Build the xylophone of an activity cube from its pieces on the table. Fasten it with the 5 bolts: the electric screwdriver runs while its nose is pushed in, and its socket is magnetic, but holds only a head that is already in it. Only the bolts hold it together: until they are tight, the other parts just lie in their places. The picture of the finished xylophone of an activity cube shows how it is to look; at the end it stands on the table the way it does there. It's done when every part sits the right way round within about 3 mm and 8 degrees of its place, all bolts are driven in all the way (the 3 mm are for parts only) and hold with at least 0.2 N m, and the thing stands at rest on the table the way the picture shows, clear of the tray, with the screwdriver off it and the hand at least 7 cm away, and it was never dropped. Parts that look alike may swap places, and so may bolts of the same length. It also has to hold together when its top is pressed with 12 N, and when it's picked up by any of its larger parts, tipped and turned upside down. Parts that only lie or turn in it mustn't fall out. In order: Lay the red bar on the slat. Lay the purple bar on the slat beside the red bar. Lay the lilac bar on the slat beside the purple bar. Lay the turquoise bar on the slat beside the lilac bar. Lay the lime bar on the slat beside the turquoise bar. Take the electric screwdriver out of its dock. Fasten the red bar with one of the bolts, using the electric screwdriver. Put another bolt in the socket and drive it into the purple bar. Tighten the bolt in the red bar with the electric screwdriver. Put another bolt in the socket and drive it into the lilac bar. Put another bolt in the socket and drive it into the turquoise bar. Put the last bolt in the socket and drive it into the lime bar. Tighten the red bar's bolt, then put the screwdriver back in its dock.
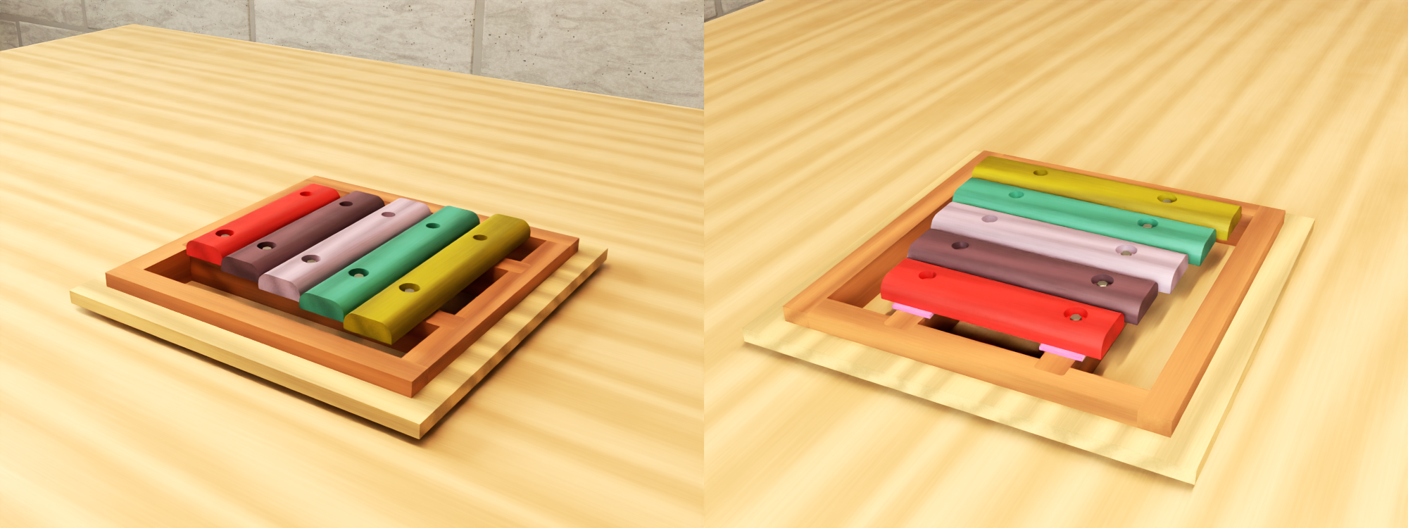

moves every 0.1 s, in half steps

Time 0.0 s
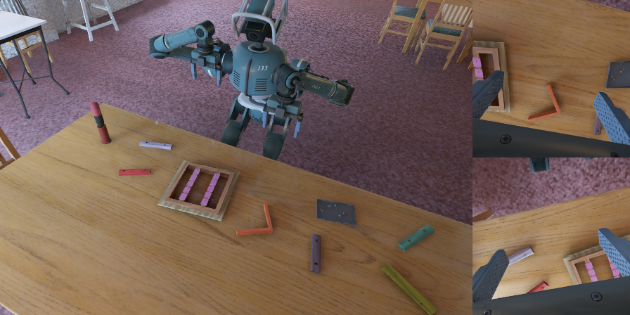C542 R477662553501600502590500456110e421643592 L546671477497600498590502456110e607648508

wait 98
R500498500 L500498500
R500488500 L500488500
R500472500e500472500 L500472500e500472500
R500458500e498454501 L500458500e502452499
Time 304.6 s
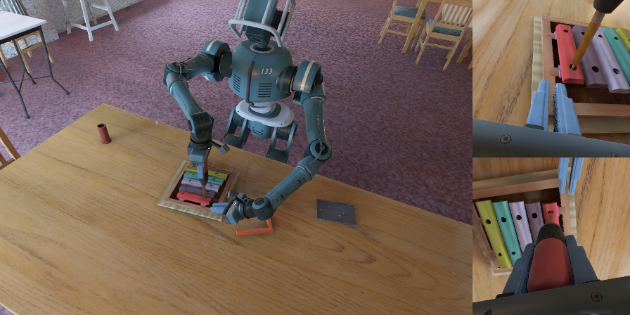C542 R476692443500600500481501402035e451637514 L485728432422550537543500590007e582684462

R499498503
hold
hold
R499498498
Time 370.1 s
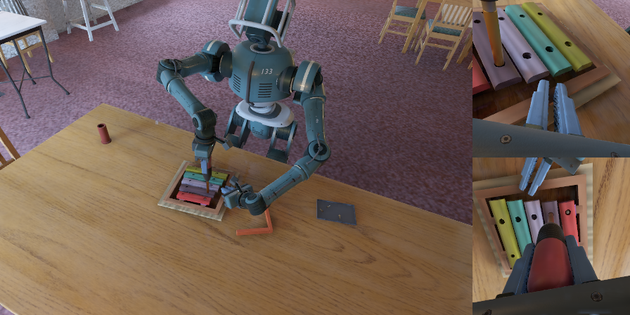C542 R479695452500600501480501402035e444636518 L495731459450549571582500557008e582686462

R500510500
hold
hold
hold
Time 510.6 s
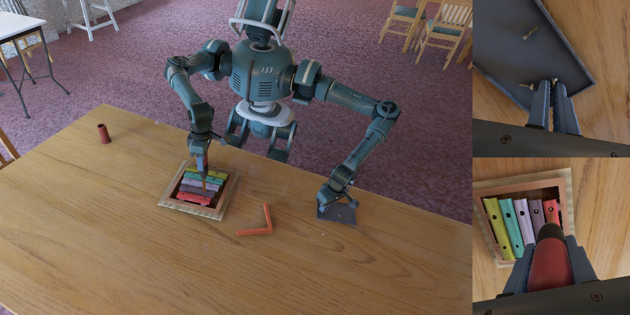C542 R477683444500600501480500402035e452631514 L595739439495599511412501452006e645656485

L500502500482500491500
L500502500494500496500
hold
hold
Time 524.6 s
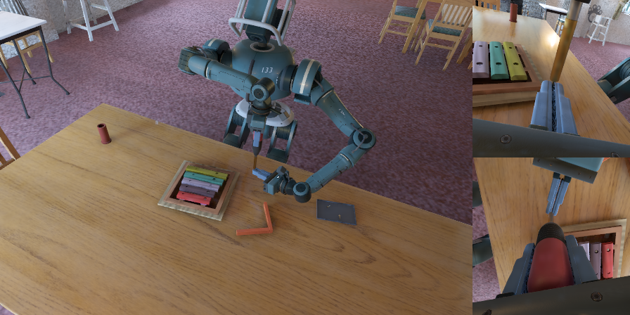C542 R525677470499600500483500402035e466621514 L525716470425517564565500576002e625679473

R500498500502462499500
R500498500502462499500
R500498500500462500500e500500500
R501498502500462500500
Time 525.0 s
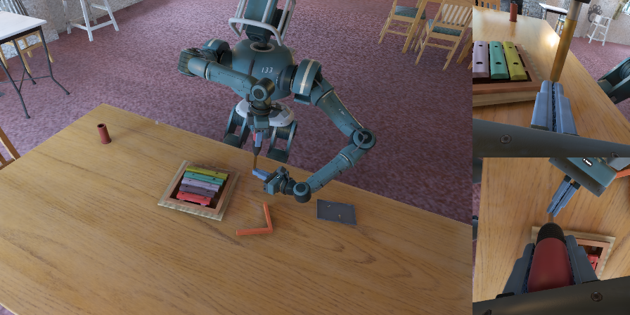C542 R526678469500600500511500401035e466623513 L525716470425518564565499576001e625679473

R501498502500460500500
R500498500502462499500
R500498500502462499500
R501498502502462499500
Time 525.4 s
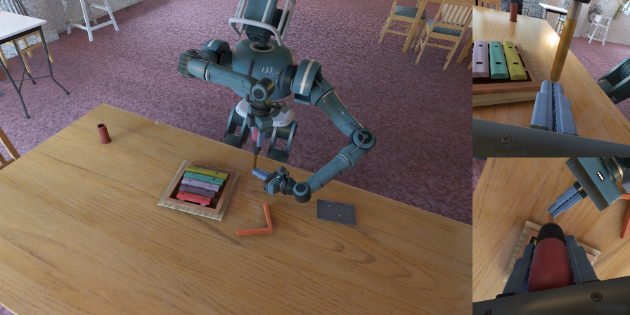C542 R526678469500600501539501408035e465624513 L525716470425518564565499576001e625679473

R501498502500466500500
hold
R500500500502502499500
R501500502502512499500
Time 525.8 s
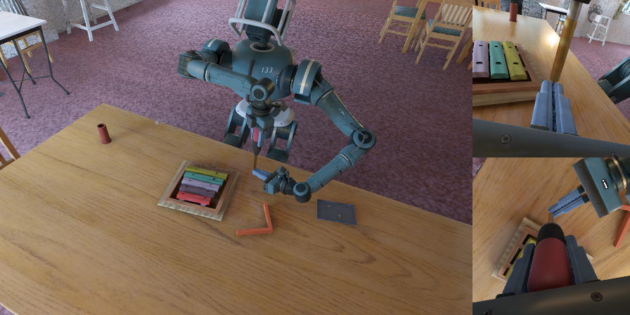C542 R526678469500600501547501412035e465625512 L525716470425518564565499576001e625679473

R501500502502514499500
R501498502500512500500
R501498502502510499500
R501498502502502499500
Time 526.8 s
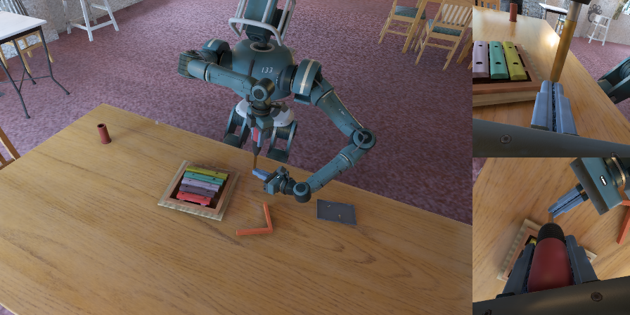C542 R526678469500600501543501410035e465625512 L525716470425518564565499576001e625679473

hold
hold
hold
hold
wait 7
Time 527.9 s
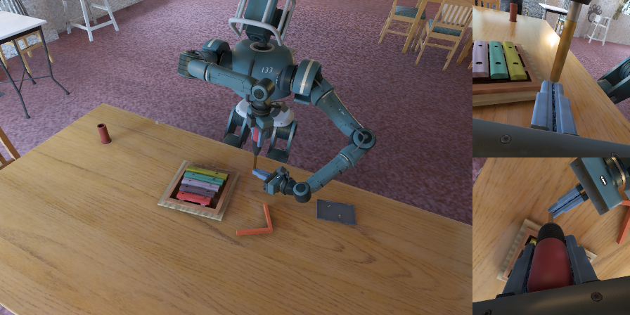C542 R526678469500600501543501410035e465625512 L525716470425518564565499576001e625679473

hold
hold
hold
hold
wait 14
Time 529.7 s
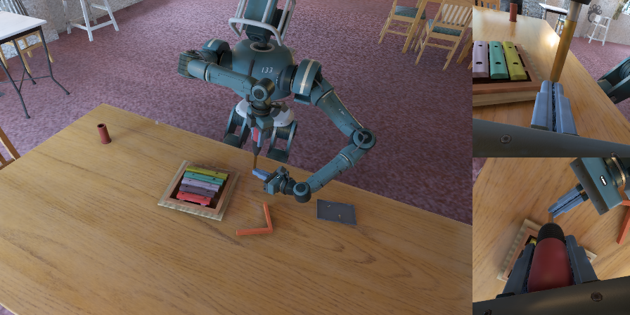C542 R526678469500600501543501410035e465625512 L525716470425518564565500576001e625679473

hold
hold
hold
hold
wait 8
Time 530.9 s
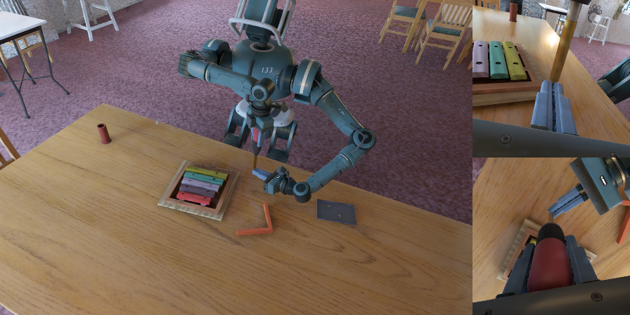C542 R526678469500600501543501410035e465625512 L525716470425518564565500576001e625679473

hold
hold
hold
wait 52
L500502500500500500514
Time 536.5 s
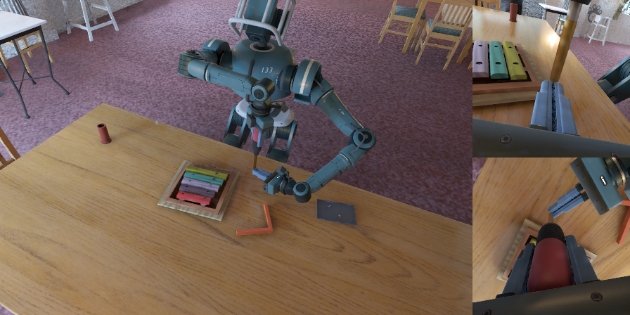C542 R526678469500600501543501410035e465625512 L525716470425518564565500576002e625679473

L500502500500500500507
R500498500
hold
R500492500
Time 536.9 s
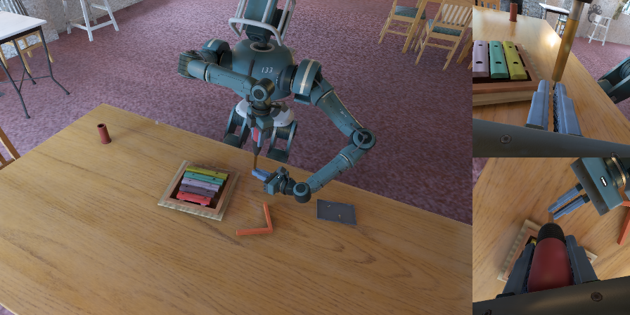C542 R526678469500600501543501410035e465625512 L525716470425518564565499576007e625679473

R500482500
R500474500
R497474499
R490478498498502501500 L496498504498500501500
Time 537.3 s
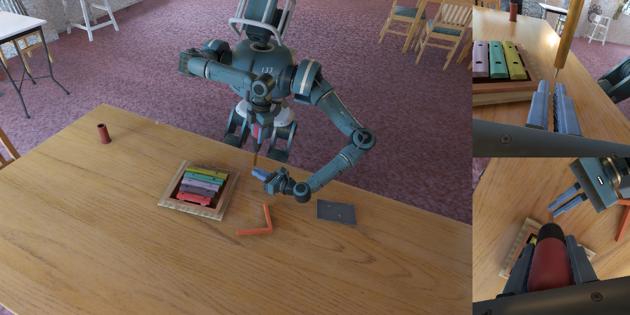C542 R526673469500600501543501410035e466623513 L525716470425518564565500576007e625679473

R472486494498506501500 L486498512493498504500e504512507
R455494491500514500500 L476498519480498510500e507522514
R438502488500524500500 L473500522465496520500
R424510487500532500500 L474500520453496526500
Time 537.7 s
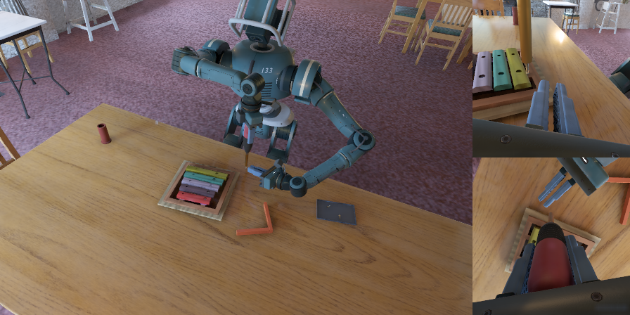C542 R515673467500600500530500405035e460623515 L520716474422521559562520576007e626682475

R409516483500540500500 L477500516446496527500
R404520483500542500500e442504522 L476500514445496525500
R411520484500542500500 L478500513445496525500
R423518485500538500500 L479502513445498523500
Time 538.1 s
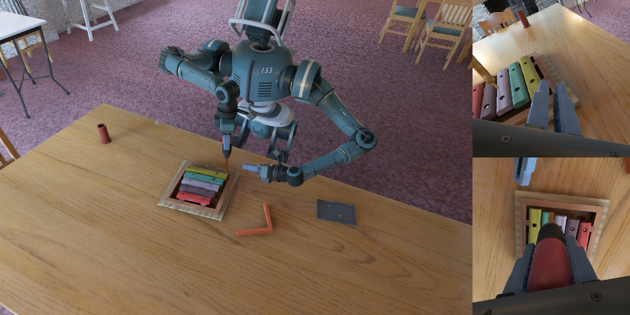C542 R497677464500600501504501400035e447624519 L516716477416527548554555563007e629682478

R436520487500532500500 L479502513445500521500
R445520487500526500500 L479500513445502519500
R454520489500520500500 L479498511444502517500
R465520493500514500500 L479500511443502515500
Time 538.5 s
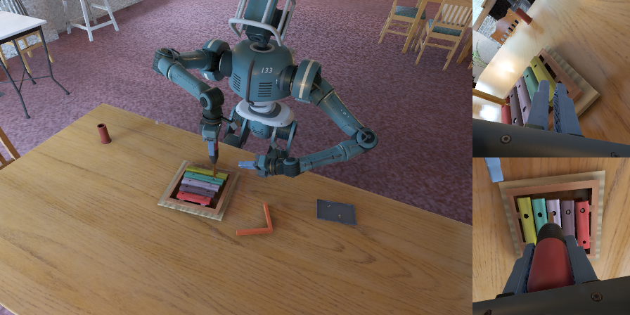C542 R484682461500600501482501402035e441627522 L511716481412533534544585529007e630683479

R478522496 L479500511442502513500
R487522497501502502500 L479498511443504511500
R496522500 L478500509443506511500
R500518500 L478500509442506509500
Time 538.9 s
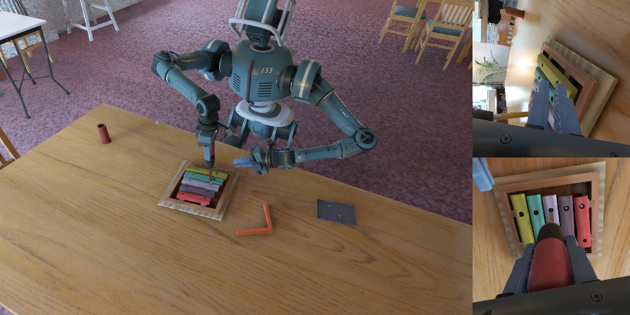C542 R482688461500600501480501402035e440630522 L506716483410538522536592488007e629682478

L479500508445506505500
L482498509444508504500
L480500510443508502500
R500498500 L479500508442508500500
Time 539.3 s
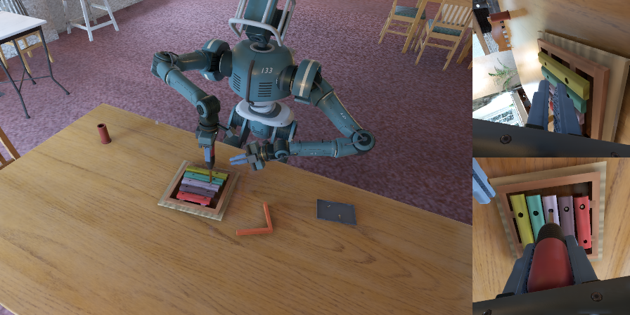C542 R482688461500600501480501402035e440630521 L502716486410542510532580450007e626682476

L480502505439508499500
L481502503438510497500
L478500504440512496500
L476498505441512494500
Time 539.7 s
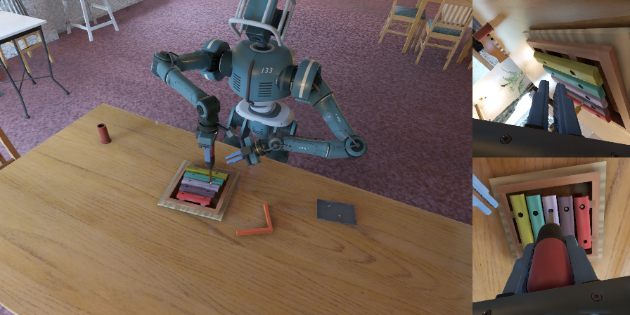C542 R482688461500600501480501402035e440630521 L497717487411546498528550418007e621690477

L478498504442512491500
L479498504443512488500
L479498504443512488500
L479500504444512486500
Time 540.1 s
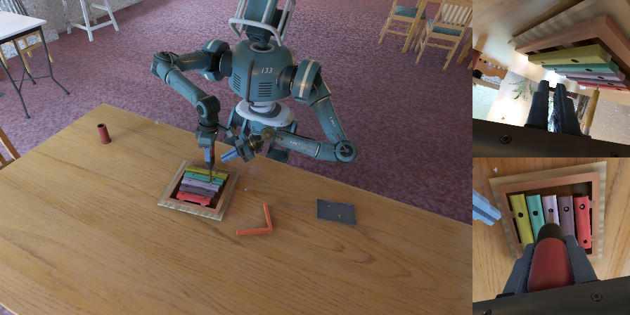C542 R482688461500600501480501402035e440630521 L493718488415550485522509403007e612695475

L479500504445514483500
L479498502446514482500
L478500500445514480500
L478500500446514478500
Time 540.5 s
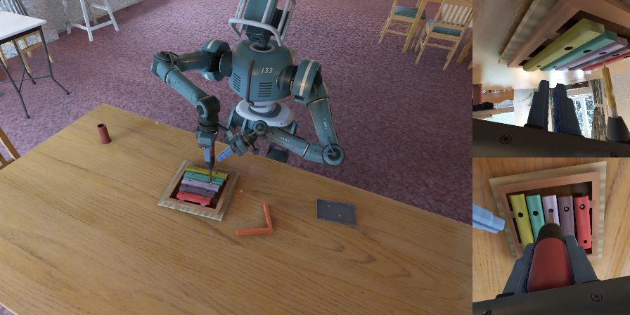C542 R482688461500600501480501402035e440630521 L488718488420553473510467406007e601696471

L479498497448514477500
L479498497449516474500e433478478
L479498497450516471500
L478498496450516471500
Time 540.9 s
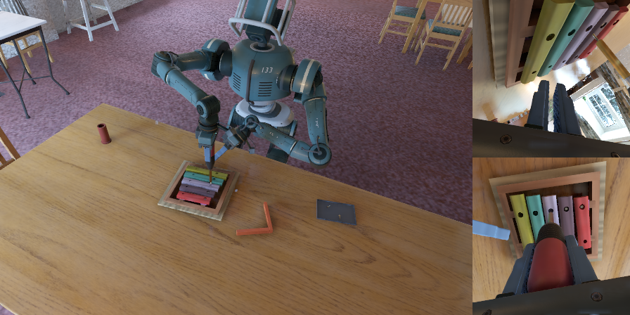C542 R482688461500600501480501402035e440630521 L485718487425555463493437422007e587693467

L479498495452516470500
L479498493453514468500
L479498493454514467500
L479498493455516464500e431460492
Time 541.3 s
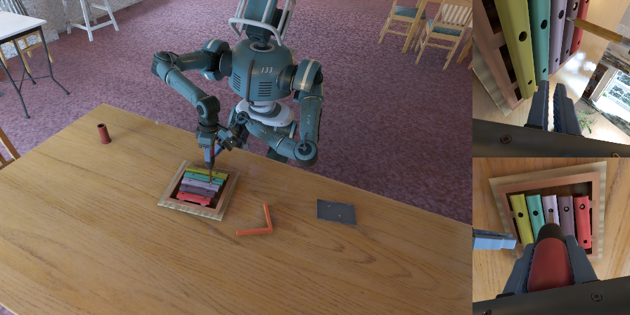C542 R482688461500600501480501402035e440630521 L480717485435556449465418454007e572687465

L479498490456516462500
L479498490458514461500
L480500492460514460500e432452503
L480500492462514459500
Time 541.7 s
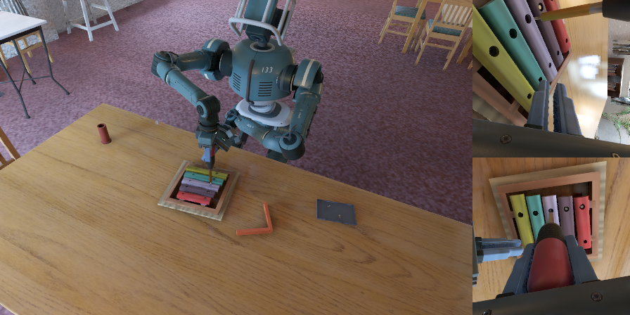C542 R482688461500600501480501402035e440630521 L476717482445556438438423485007e558678464

L479500490463514458500e437450509
L479500490464514455500
L481500489466514454500
L481500489468514453500
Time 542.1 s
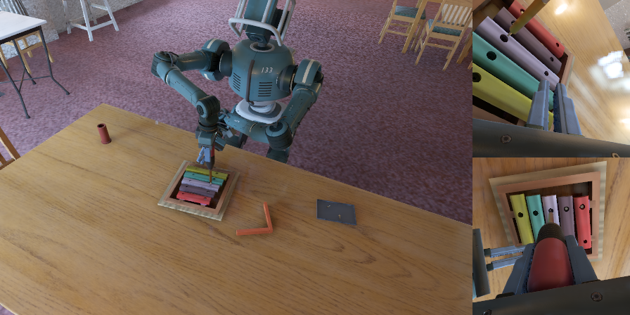C542 R482688461500600501480501402035e440630521 L472717480457555429415448511007e545668467

L482502487469514451500
L479502486469514451500
L478504482471512452500
L478510478476510456500e466490526
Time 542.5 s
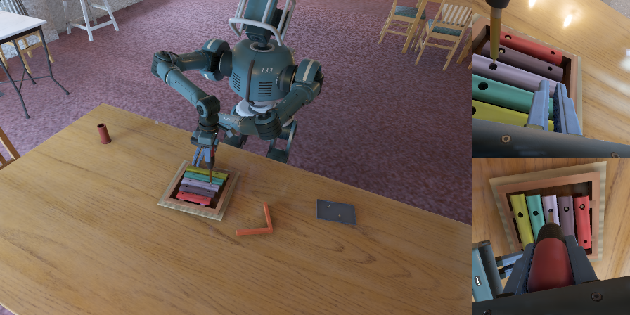C542 R482688461500600501480501402035e440630521 L467717476469552420405485527007e535662473

L478516473483508466500
L480524470492506479500
L484530463496502491500
L488532463
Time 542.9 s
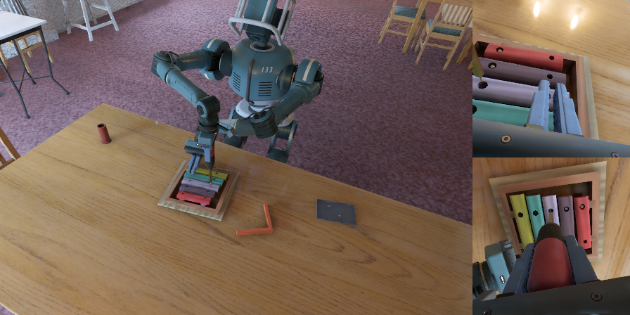C542 R482688461500600501480501402035e440630521 L463722468474550418405500530007e532663476

L491524473
L495514485
L499506494
L499502498
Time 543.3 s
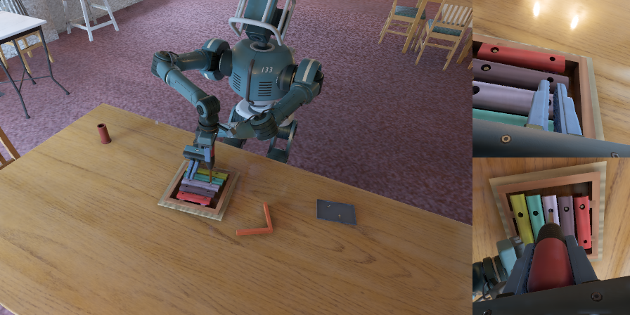C542 R482688461500600501480501402035e440630521 L462725466474550418405500530007e532665476

L500500500
hold
hold
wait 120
R501504502 L501506502
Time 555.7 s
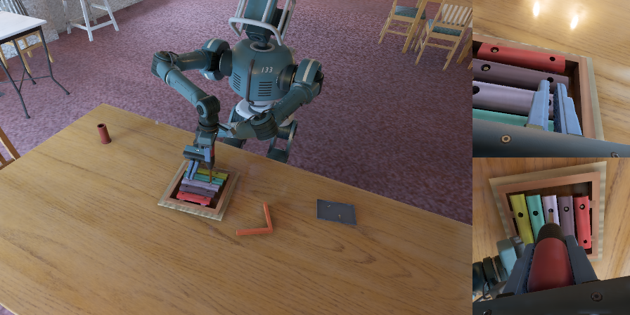C542 R482688461500600501480501402035e440630521 L462725466474550418405500530007e532665476

R501510502 L500514504
R501512502 L500514504
R500510500 L500510504
R500508500 L501506502
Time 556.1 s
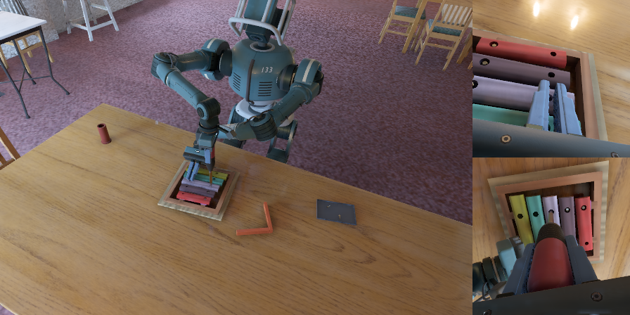C542 R482691461500600501480501402035e439631521 L462727466474550418405499530007e532667476

R500504500 L501506502
R500502500
R499500498
R500500500
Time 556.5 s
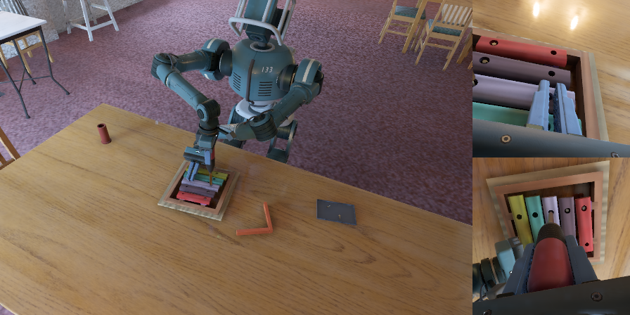C542 R482692461500600501480501402035e439632521 L462728466474550417405499530007e532667477

R503500501 L500504500
R502500504499500498500
R500500504
R496498502
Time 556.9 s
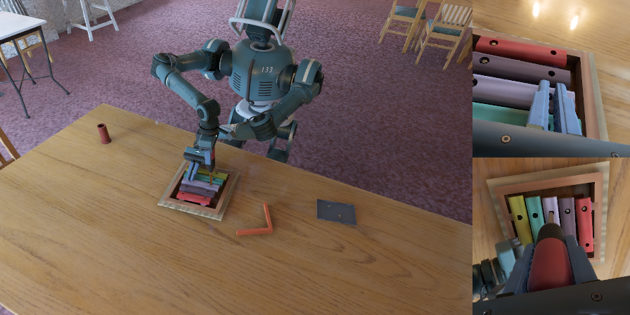C542 R482692461500600500480500402035e438632521 L462728466474550417405499530007e532667477

R498498496
hold
R502498499
R501498502
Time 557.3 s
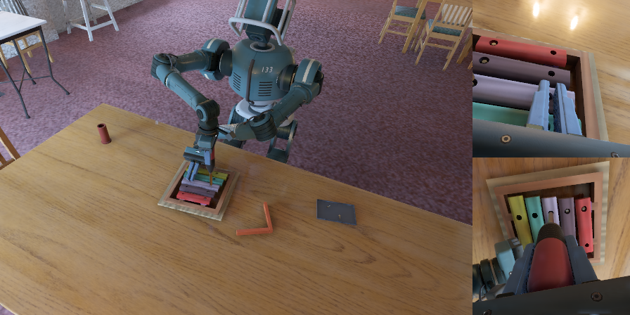C542 R482693461500600501480501402035e439632521 L462728466474550417405499530007e532667477

R499498503
hold
R500500500
hold
